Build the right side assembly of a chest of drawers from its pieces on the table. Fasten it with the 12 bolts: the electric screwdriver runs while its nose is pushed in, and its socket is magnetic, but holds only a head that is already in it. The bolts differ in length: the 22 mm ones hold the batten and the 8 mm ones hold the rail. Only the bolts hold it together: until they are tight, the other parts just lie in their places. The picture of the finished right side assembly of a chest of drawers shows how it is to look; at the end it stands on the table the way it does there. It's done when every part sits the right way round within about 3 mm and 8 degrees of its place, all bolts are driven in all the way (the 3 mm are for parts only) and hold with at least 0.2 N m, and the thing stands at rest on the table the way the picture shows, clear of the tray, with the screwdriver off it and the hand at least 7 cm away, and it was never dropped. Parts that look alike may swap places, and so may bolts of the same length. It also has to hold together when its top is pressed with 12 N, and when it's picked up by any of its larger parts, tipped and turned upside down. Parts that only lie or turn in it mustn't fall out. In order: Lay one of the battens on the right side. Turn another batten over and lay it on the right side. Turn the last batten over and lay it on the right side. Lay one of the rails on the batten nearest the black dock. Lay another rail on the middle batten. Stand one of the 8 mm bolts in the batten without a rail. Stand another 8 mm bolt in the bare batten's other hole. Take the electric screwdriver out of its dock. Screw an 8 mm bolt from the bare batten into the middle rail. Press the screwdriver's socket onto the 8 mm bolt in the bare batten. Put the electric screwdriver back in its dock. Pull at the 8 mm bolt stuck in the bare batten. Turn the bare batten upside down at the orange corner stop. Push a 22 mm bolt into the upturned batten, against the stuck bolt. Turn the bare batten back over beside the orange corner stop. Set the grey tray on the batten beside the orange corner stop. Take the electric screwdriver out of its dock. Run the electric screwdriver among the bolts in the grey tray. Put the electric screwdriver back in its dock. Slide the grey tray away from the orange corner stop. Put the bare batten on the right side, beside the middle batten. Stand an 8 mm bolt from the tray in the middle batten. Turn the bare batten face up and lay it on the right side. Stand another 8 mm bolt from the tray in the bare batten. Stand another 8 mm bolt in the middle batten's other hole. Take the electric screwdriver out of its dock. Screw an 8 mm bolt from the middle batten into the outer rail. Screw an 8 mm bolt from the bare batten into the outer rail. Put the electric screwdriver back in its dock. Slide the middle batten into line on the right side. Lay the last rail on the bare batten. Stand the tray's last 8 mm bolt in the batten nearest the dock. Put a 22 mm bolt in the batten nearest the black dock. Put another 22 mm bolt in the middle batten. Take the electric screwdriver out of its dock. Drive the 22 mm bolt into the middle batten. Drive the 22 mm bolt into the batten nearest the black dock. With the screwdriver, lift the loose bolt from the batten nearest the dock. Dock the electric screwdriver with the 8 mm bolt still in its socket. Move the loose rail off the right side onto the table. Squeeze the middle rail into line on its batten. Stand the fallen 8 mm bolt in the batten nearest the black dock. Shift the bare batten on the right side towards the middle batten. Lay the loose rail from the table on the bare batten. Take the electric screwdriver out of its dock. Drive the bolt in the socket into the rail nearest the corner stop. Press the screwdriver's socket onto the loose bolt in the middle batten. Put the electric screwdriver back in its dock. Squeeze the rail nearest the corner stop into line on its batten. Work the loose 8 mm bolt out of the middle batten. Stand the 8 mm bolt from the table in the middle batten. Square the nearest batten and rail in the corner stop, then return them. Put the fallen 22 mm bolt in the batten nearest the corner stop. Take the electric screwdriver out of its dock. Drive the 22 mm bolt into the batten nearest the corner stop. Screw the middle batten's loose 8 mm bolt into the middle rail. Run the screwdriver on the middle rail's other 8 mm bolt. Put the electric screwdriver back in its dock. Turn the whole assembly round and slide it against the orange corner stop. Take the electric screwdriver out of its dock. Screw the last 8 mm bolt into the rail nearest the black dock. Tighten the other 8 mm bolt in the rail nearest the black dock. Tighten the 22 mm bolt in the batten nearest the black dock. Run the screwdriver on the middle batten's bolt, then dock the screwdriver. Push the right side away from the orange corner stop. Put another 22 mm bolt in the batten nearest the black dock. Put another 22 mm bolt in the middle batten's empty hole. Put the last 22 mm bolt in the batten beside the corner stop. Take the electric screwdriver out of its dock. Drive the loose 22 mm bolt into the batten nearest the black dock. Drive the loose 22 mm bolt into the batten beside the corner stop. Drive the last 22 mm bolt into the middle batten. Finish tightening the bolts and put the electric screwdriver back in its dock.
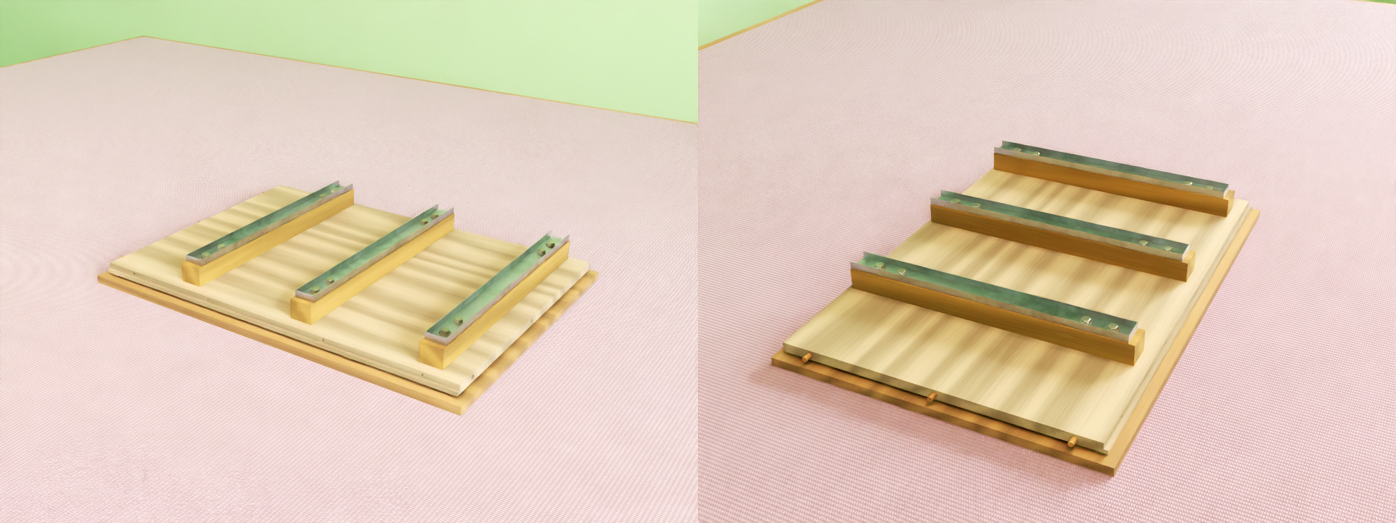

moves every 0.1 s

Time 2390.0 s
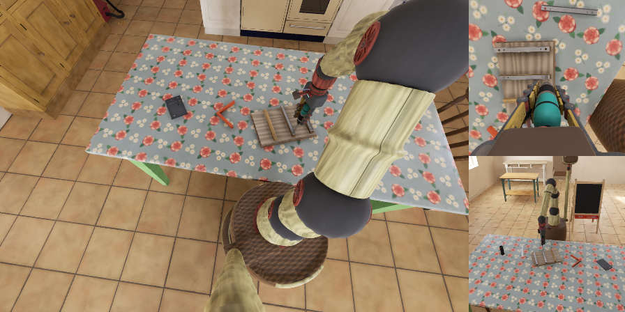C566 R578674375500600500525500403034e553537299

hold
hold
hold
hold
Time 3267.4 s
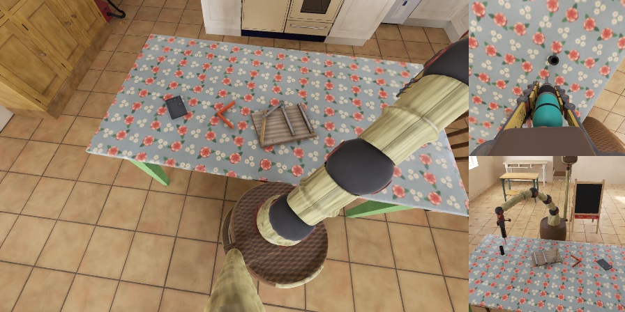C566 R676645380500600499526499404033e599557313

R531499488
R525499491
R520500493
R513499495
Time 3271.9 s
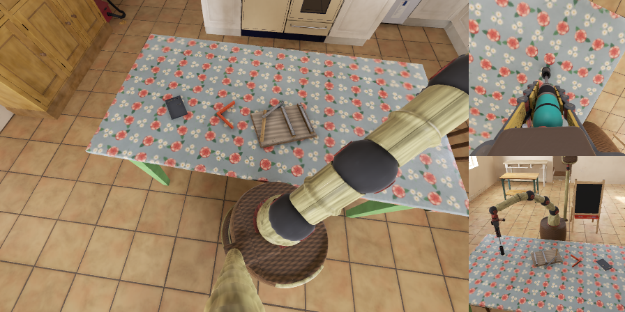C566 R692647375501600499523499403033e607564314

hold
hold
hold
hold
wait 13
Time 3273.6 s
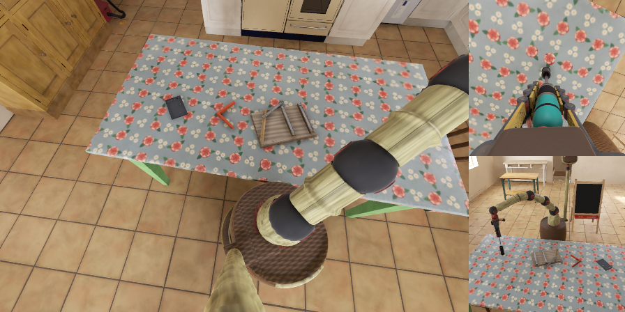C566 R692647375501600499523499403033e607564314

hold
hold
hold
hold
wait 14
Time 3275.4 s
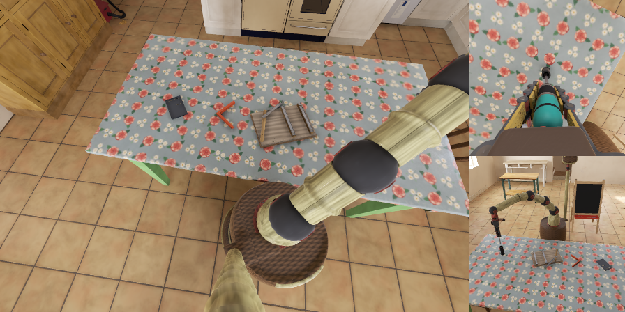C566 R692647375501600499523499403033e607564314

hold
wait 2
R499498499
R500501499
R500505498
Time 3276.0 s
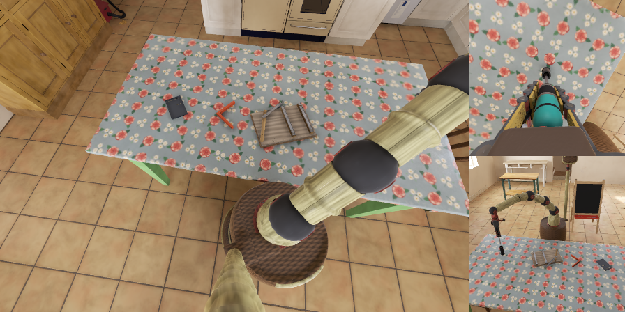C566 R692648376501600499523499403033e608564314

R499508498
R499512498
R499516499
R498522498
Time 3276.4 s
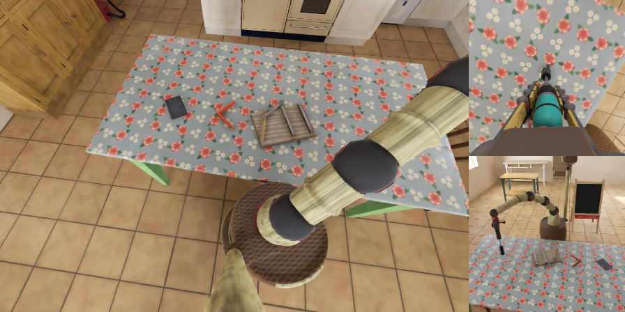C566 R692655375501600499523499403033e608566314

R498525498
R499525498
R499524499
R499523499
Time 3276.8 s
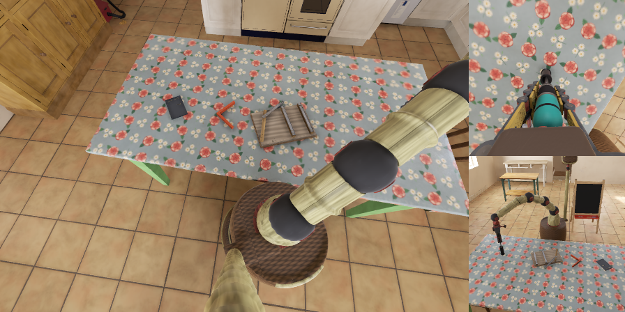C566 R692667375501600499523499403033e610569315

R499519499
R500514499
R499512498
R499509499
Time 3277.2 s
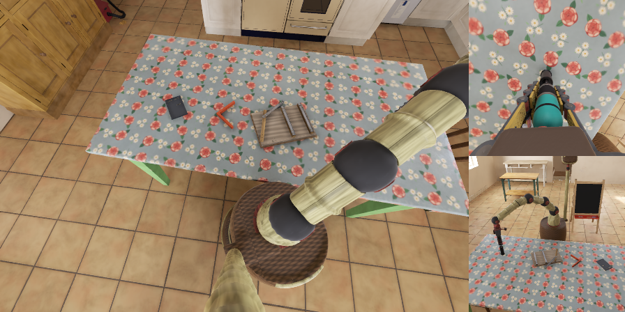C566 R692674375501600499523499403033e611571316

R499506499
R499503499
R499502498
hold
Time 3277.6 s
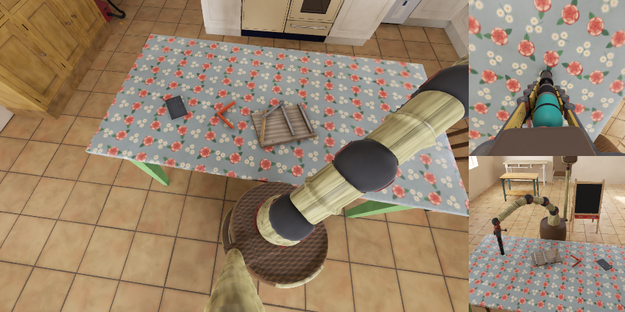C566 R692677375501600499523499403033e612573317

hold
hold
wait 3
R500498499
hold
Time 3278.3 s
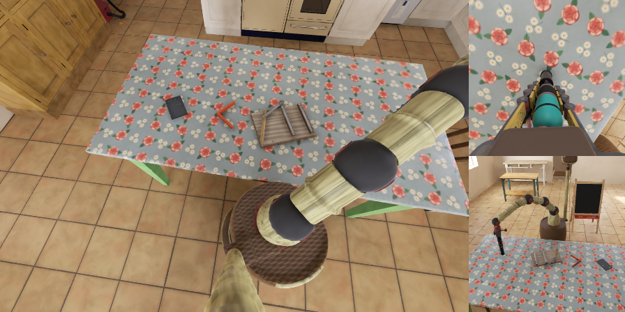C566 R692678375501600499523499403033e612573317

R500499499
R499500499
R499500499
R499500499
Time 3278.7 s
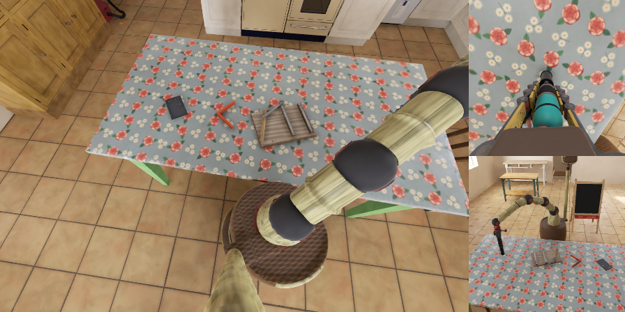C566 R692679376501600499523499403033e612573317

R499499499
R499499499
R499499499
R499500498
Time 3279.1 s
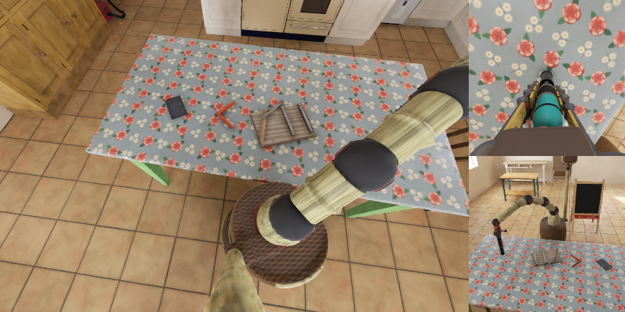C566 R692680376501600499523499403033e612574317

hold
R500499498
R500499498
R500500498
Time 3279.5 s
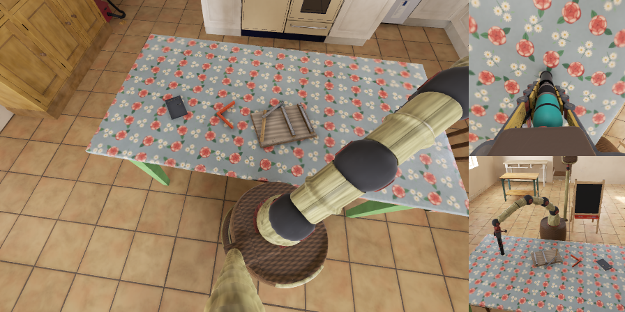C566 R693681375501600499523499403033e612574317

R499499499
R499499499
R499499498
R500500498
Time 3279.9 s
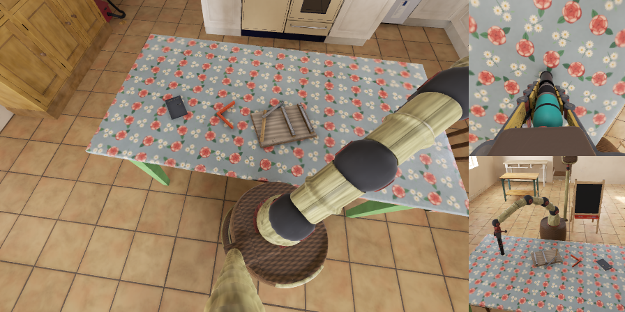C566 R693681375501600499523499403033e613574317

R499501498
R499497498
hold
hold
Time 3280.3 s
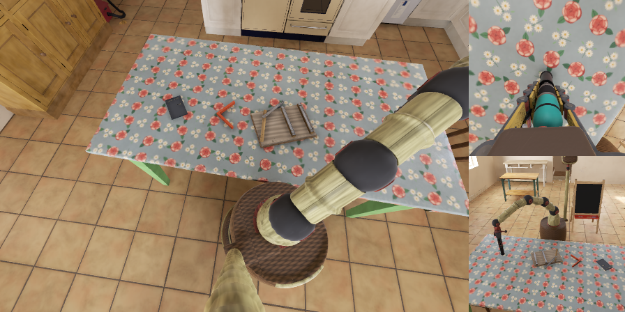C566 R693681375501600499523499403033e613574317

hold
hold
hold
hold
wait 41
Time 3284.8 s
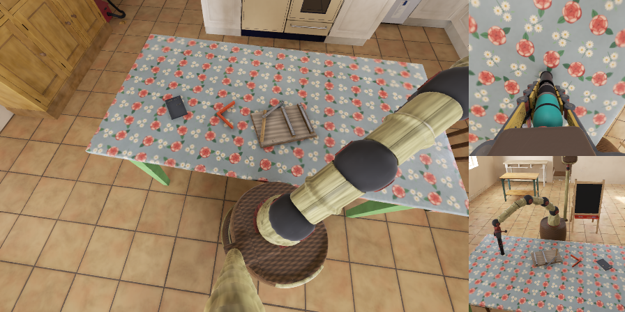C566 R692681375501600499523499403033e612574317

hold
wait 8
R500497498
hold
hold
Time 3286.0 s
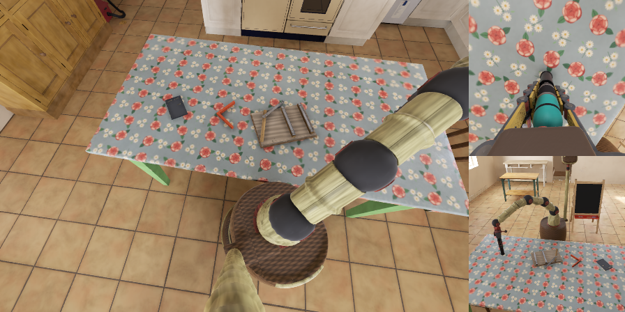C566 R693681375501600499523499403033e613574317

R500498499
hold
R499498499
R499499499
hold
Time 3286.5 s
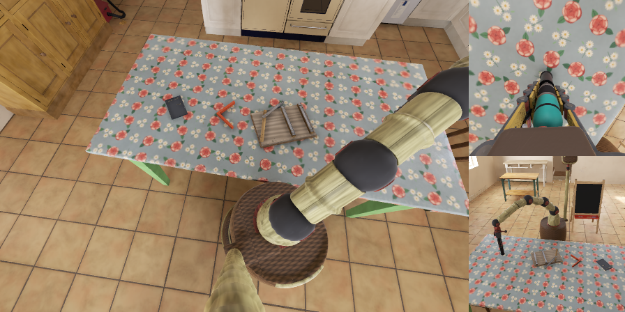C566 R693681376501600499523499403033e613575317

hold
hold
hold
R499499499
hold
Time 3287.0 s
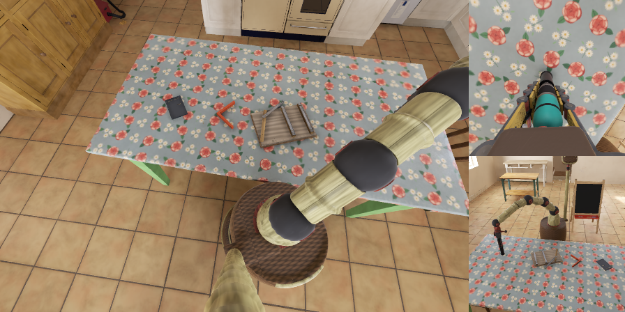C566 R693681376501600499523499403033e613575318

hold
hold
hold
hold
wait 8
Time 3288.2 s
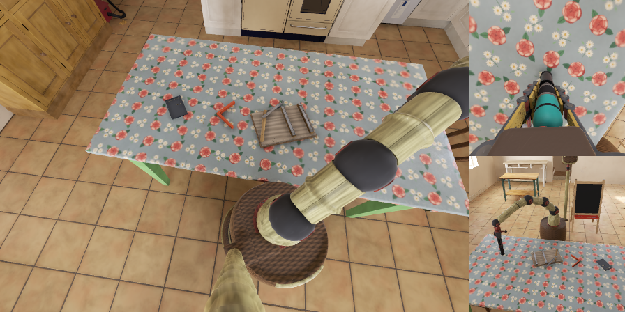C566 R693681376501600499523499403033e613575318

hold
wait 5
R499499499500500500518
hold
hold
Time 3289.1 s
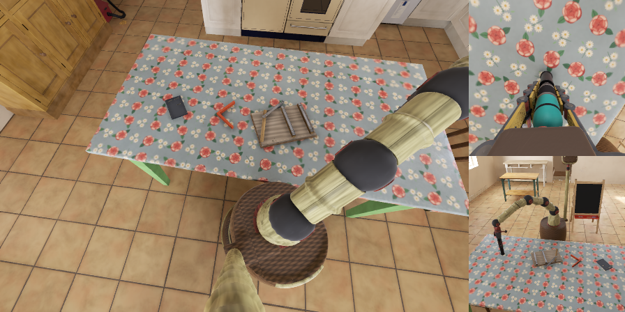C566 R693681376501600499523499403033e613575318

hold
hold
hold
hold
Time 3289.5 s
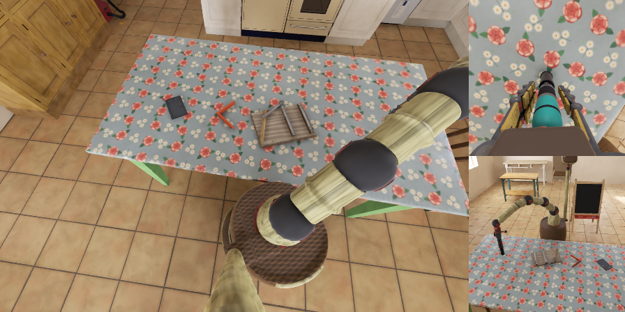C566 R692682376501600499523499403051e613575318

hold
R499497499
R499493499
R499487498
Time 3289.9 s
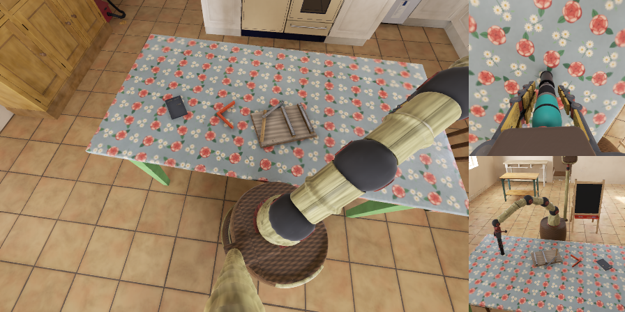C566 R692681376501600499523499403052e612575318

R499480498
R499473498
R499467499
R499464499
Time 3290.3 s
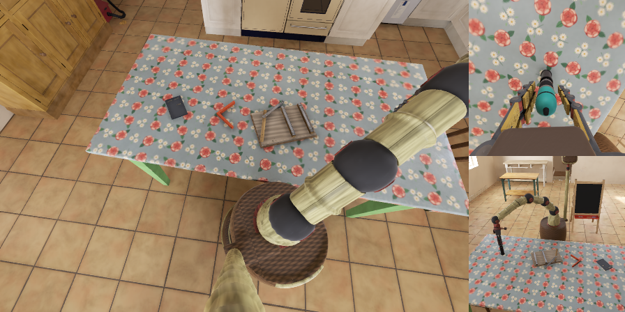C566 R692671376501600499523499403052e611570316

R499463499
R499462499
R499462499
R499465499
